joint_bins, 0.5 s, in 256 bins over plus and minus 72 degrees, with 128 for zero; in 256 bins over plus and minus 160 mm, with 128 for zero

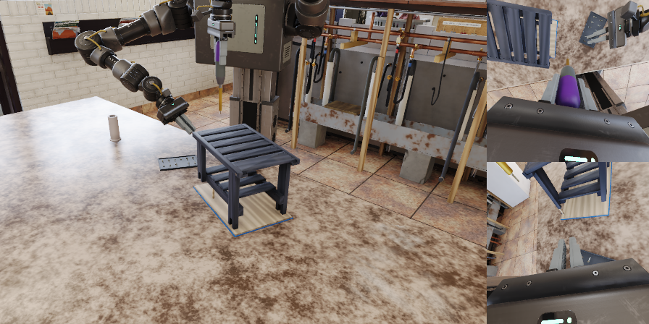R joints 64 49 -104 126 -14 -15 -104, 381 -74 142, 14 80 -58, 91 -33 -24, 9. L joints 128 9 -99 121 -66 30 -19, 381 40 400, 0 -1 -100, -71 -70 0, 33. Torso joints 782. Base. Camera 1478 517 624, -85 -30 -44, -35 94 3

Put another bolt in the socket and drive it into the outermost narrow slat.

154 102 115 118 73 121 205 22 128 146 118 130 124 127 108 0 129 128 128 128
